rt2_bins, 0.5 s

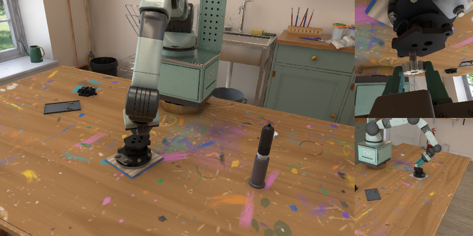R 420 49 109, -58 -41 -71, 62 -79 -5, 36. Camera 1057 463 545, -80 -37 -47, -43 90 3

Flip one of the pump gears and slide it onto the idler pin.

0 128 129 122 122 123 128 185
